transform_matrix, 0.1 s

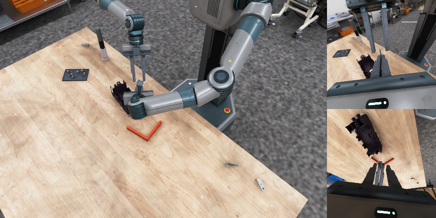R 594 -4 216, 31 37 -87, -76 65 0, 36. L 611 16 185, -56 -67 -48, -77 64 0, 4. Base. Camera 1073 665 1083, -41 -42 -81, -72 69 0
right matrix: -0.565 -0.763 0.314 0.594 -0.666 0.646 0.372 -0.004 -0.487 0.001 -0.874 0.216; gripper: 0.036
left matrix: -0.312 -0.768 -0.559 0.611 -0.370 0.640 -0.673 0.016 0.875 -0.003 -0.484 0.185; gripper: 0.004
base: 0.000 0.000 0.000

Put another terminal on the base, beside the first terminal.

right matrix: -0.564 -0.763 0.315 0.597 -0.666 0.646 0.373 0.001 -0.488 0.000 -0.873 0.207
left matrix: -0.312 -0.768 -0.559 0.611 -0.371 0.640 -0.673 0.016 0.875 -0.003 -0.485 0.185; gripper: 0.000
